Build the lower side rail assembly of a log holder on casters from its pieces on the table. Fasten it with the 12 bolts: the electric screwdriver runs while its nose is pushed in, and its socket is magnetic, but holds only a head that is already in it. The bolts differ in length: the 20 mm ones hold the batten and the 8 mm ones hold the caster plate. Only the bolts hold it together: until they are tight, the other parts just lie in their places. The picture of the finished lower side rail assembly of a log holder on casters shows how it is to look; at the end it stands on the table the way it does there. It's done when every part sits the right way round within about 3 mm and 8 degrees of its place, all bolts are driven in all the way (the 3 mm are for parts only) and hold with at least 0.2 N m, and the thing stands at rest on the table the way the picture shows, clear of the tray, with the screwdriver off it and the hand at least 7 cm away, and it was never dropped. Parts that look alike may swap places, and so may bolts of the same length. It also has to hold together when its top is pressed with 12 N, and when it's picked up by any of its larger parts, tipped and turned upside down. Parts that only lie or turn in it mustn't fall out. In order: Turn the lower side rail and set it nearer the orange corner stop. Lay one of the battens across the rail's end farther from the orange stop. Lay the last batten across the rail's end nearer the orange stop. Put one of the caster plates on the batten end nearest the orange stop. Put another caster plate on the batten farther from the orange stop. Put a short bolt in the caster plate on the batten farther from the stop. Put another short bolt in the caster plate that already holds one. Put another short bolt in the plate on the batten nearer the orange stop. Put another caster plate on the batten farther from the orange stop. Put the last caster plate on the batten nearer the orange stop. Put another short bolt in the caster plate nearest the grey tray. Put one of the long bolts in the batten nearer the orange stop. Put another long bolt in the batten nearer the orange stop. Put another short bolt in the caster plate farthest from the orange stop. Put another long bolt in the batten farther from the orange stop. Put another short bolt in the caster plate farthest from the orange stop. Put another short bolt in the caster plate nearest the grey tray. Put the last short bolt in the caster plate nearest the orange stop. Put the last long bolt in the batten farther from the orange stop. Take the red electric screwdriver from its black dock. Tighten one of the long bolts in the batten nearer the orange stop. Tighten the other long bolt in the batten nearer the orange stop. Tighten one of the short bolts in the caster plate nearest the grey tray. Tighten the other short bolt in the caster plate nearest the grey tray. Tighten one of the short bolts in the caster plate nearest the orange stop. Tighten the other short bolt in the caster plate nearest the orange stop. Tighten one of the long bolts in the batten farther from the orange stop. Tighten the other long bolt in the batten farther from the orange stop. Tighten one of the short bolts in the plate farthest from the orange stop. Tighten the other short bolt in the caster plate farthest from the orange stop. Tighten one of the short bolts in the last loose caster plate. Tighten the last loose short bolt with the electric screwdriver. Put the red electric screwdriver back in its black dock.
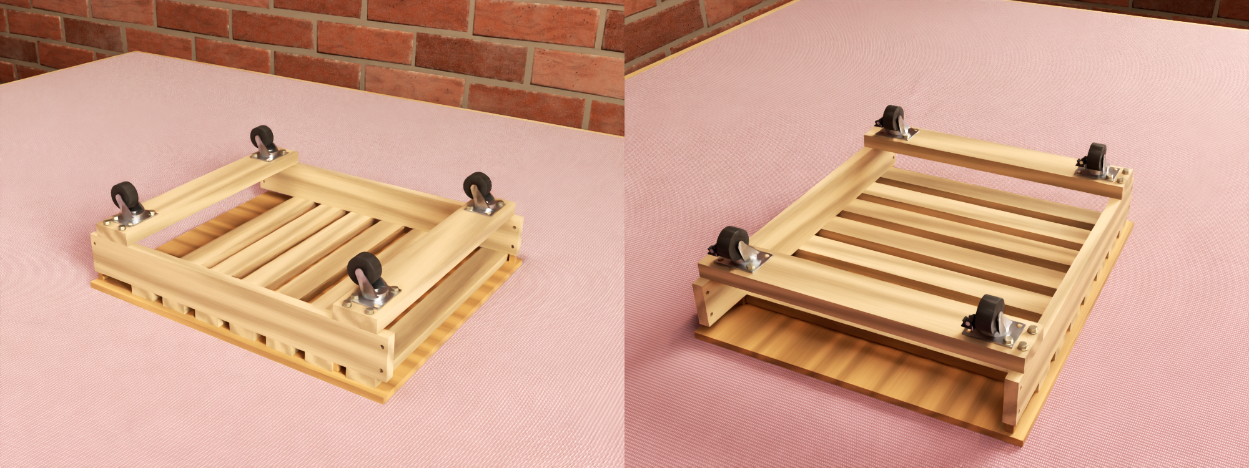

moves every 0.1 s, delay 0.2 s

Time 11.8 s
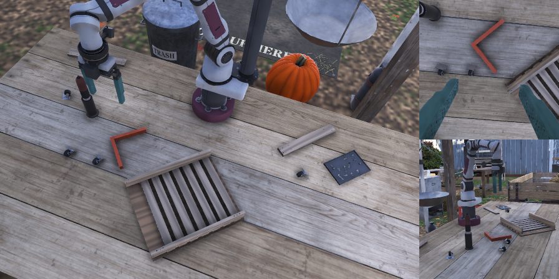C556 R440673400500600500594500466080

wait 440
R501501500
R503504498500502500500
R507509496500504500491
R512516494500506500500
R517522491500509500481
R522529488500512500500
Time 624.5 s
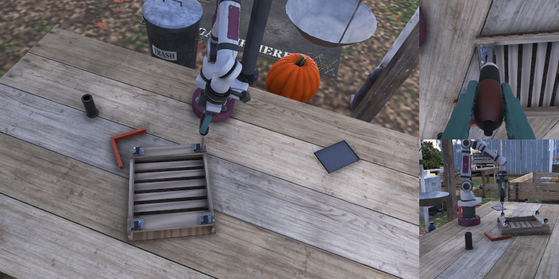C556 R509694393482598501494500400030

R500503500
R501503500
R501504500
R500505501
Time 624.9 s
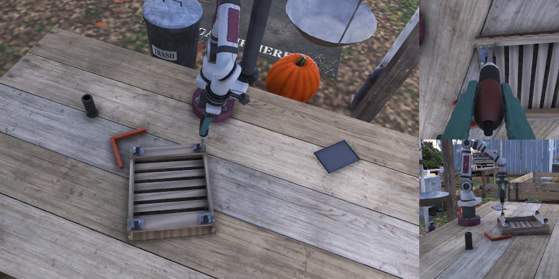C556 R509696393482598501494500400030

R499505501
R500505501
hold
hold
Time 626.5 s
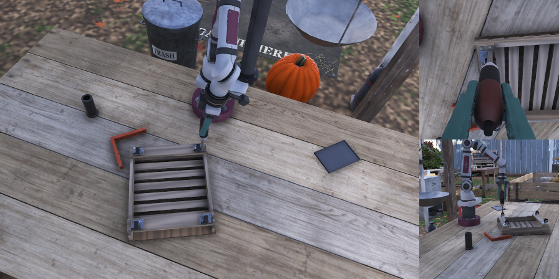C556 R509698393482598501494500400030

hold
R500503501
hold
hold
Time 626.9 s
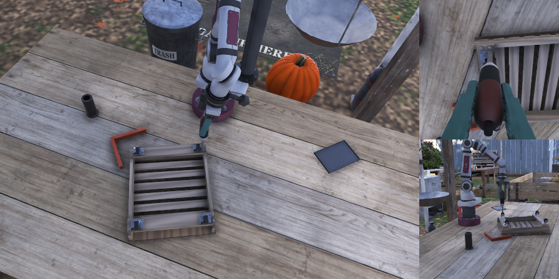C556 R509698393482598501494500400030

R500503500
hold
hold
R500503501
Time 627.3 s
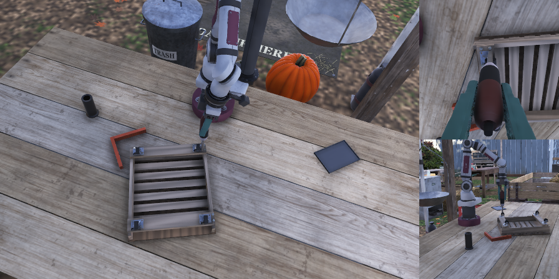C556 R509698393482598501494500400030

hold
R500504500
hold
hold
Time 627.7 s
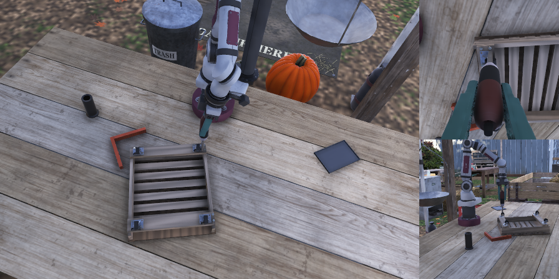C556 R509698393482598501494500400030

R500503501
hold
hold
hold
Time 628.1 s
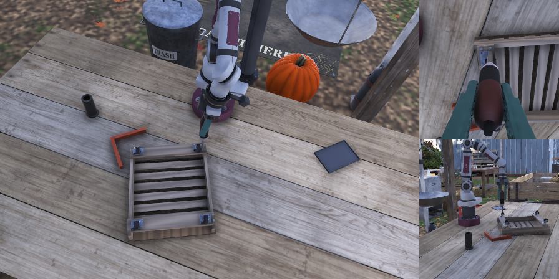C556 R509699393482598501494500400030

hold
hold
hold
hold
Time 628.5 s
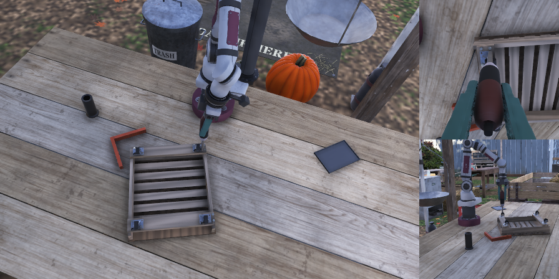C556 R509699393482598501494500400030

hold
hold
hold
hold
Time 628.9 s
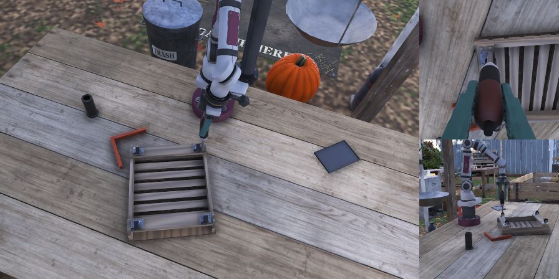C556 R509699393482598501494500400030

hold
hold
hold
hold
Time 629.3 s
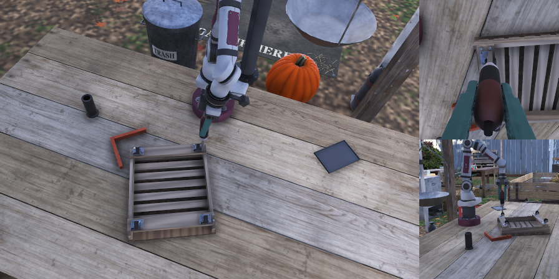C556 R509699393482598501494500400030

hold
hold
hold
hold
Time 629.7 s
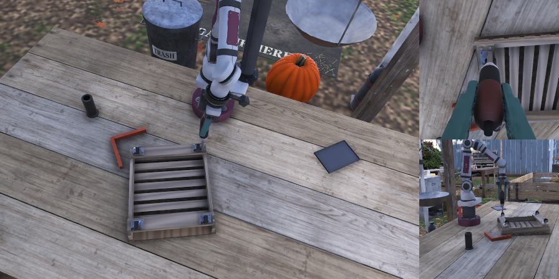C556 R509699393482598501494500400030

hold
hold
hold
hold
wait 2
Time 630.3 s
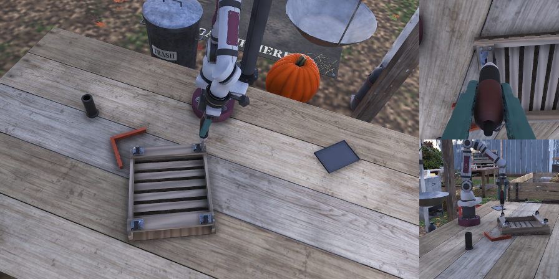C556 R509699393482598501494500400030

hold
hold
hold
hold
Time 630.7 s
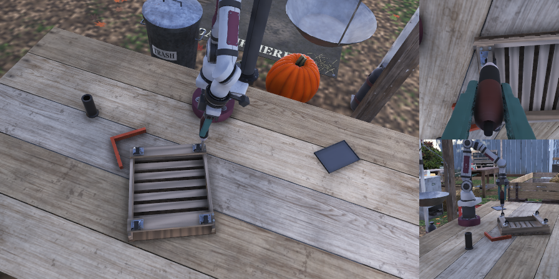C556 R509699393482598501494500400030

hold
hold
R500502500
R500500500
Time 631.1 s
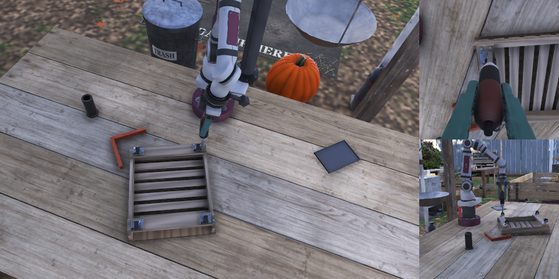C556 R509699393482598501494500400030

R500496500
R500491500
R500486500
R499482500
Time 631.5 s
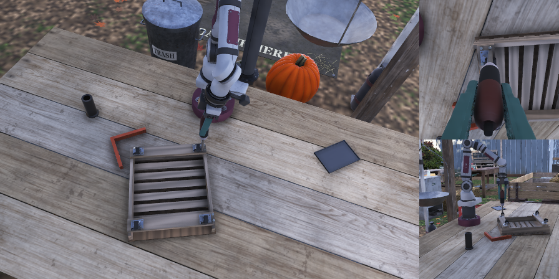C556 R509697393482598501494500400030

R499483500500499500500
R498485500500498500500
R497490501500494500500
R496495502500489500500
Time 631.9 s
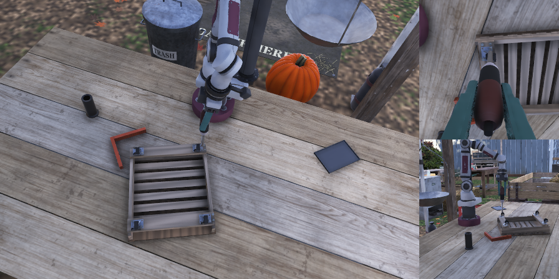C556 R508690393482598501495500400030

R495498503500483499500
R493500504500478499500
R492500505500475500500
R492499505500473501500
